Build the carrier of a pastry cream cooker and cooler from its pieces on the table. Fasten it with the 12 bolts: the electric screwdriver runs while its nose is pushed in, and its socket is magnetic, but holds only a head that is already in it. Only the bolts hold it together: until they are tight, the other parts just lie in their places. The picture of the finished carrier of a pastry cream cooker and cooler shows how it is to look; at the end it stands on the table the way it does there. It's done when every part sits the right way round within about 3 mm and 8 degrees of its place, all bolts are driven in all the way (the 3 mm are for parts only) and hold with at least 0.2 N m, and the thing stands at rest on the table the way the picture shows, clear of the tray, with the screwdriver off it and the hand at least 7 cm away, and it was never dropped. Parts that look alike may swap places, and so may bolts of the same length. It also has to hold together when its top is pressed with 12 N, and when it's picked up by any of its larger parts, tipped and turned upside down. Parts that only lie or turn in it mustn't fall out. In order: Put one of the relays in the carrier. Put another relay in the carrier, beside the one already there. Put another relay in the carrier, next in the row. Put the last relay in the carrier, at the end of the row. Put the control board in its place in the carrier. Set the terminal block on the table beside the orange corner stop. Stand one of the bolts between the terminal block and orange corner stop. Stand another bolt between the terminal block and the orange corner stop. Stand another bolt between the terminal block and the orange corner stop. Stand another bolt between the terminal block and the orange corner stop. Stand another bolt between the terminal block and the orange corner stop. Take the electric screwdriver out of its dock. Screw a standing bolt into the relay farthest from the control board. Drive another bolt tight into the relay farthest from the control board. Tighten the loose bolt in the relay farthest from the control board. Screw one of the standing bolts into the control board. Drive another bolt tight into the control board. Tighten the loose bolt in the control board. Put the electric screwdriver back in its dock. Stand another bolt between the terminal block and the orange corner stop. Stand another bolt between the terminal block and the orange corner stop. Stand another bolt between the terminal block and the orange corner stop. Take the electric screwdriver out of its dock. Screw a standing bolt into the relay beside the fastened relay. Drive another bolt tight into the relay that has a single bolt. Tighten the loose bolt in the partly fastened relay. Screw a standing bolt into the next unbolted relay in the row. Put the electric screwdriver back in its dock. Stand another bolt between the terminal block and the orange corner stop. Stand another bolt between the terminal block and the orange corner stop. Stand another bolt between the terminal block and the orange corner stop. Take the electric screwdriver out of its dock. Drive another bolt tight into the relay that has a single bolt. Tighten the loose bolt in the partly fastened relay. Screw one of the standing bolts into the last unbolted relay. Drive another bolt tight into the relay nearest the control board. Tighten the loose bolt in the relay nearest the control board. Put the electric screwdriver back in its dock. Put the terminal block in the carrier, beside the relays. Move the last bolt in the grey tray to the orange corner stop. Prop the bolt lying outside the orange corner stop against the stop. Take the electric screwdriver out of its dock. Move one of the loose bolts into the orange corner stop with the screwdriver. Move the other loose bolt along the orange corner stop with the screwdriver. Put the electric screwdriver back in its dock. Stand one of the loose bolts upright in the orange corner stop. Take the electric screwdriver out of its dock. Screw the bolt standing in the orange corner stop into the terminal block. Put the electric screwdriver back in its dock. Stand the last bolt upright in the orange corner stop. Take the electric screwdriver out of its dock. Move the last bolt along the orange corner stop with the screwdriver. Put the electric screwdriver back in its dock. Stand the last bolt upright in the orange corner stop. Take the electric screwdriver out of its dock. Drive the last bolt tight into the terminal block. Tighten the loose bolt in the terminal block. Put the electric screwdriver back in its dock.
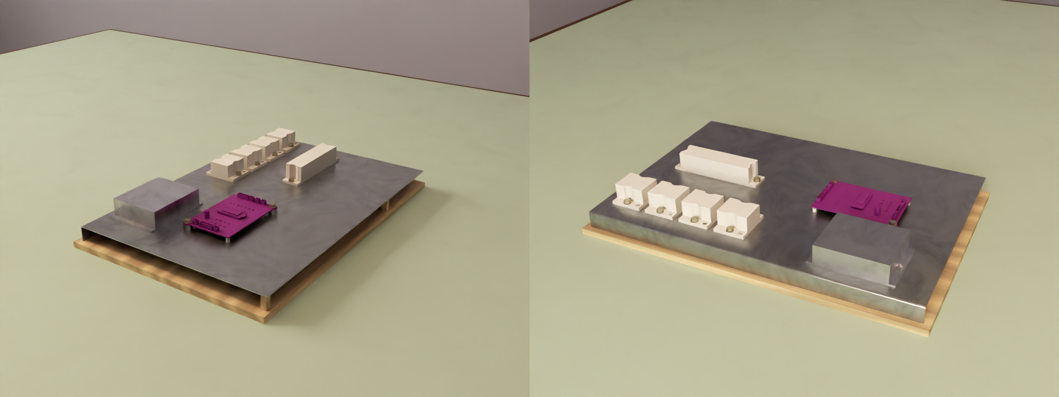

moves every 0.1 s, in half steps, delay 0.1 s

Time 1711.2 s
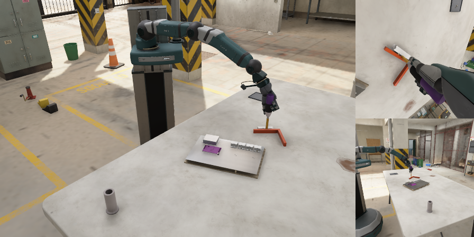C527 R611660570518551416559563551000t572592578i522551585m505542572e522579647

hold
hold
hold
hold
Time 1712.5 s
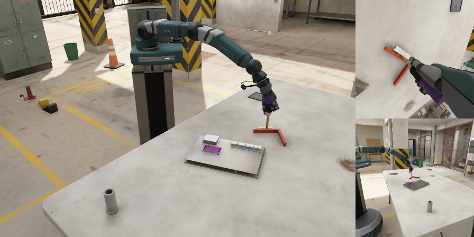C527 R611660570518551416559563551000t572592578i522551585m505542572e522579647

R499494504
R499492504
R500490502500500500500
R500486502
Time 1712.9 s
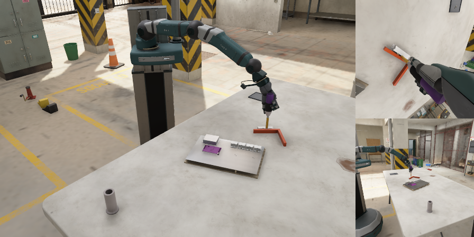C527 R611659570518551416559563551000t572592578i522551585m505542572e522577647

R500484502
R498484510
R496486524502498500500
R496488526
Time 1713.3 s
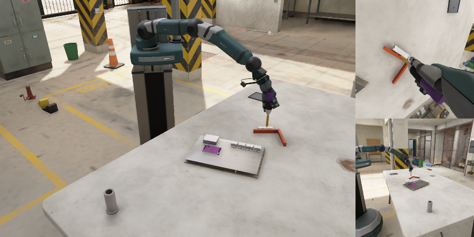C527 R611656572519551416559563551000t572592578i522551585m505542572e521572648

R495496515
R499502506
R500504502
hold
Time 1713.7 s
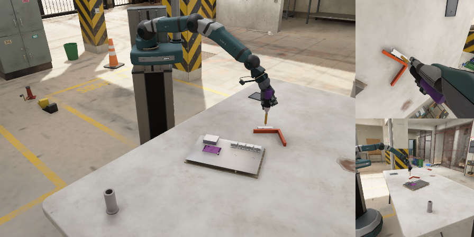C527 R610656574519551416558563552000t572592578i522551585m505542572e521570649

hold
hold
hold
hold
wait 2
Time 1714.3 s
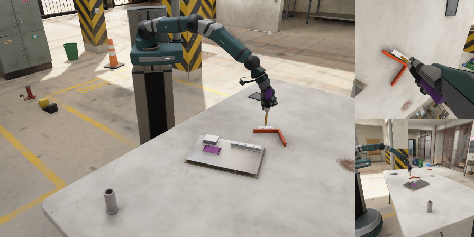C527 R610656574519551416558563552000t572592578i522551585m505542572e521570649

hold
hold
hold
hold
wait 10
